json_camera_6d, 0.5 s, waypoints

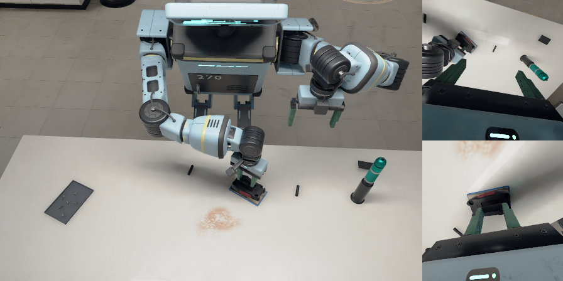R 121 134 1176, 0 63 78, -84 -42 34, 42. L 290 -53 992, 0 63 77, 100 4 -4, 110. Base. Camera 1073, 0 -63 -78
{"right": {"position": [0.121, 0.134, 1.176], "rotation": [-0.545, 0.652, -0.527, -0.838, -0.423, 0.344], "gripper": 0.042}, "left": {"position": [0.290, -0.053, 0.992], "rotation": [0.055, -0.774, 0.631, 0.998, 0.040, -0.037], "gripper": 0.110}, "base": [0.000, 0.000, 0.000]}

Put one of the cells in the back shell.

{"right": {"position": [0.130, 0.137, 1.174], "rotation": [-0.566, 0.641, -0.518, -0.824, -0.436, 0.361], "gripper": 0.032}, "left": {"position": [0.290, -0.053, 0.992], "rotation": [0.055, -0.774, 0.631, 0.998, 0.040, -0.037], "gripper": 0.110}, "base": [0.000, 0.000, 0.000]}
